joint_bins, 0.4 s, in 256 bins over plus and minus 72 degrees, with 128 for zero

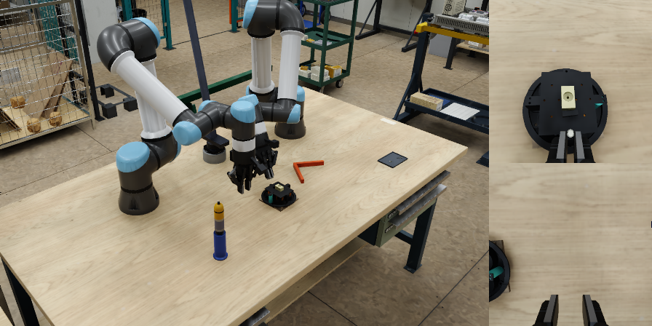R joints 13 -8 128 121 91 14, 404 -203 151, 2 0 -100, -2 -100 0, 24. L joints 52 14 131 171 111 44, 341 -18 94, 53 -10 -84, -7 -99 8, 6. Camera 1393 -1133 1067, -62 59 -52, 69 73 0

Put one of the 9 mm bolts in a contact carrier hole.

128 128 128 128 128 128 71 128 130 128 130 128 128 18
